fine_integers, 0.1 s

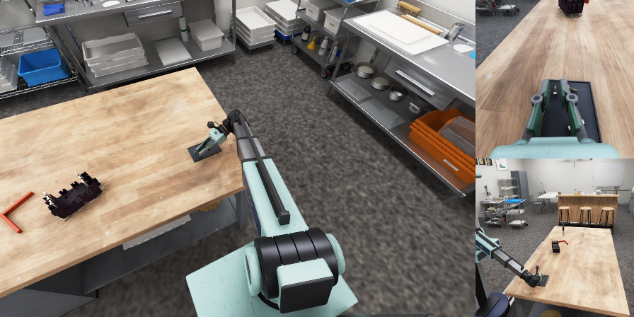R 679 9 46, -13 90 -41, 99 15 0, 17. Base. Camera 20 138 899, 52 -25 -82, -44 -90 0
67925,947,4583,-13812,-16028,-8931,1671,0,0,0

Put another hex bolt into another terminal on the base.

67924,946,4083,-13812,-16031,-8931,1671,4,15,1
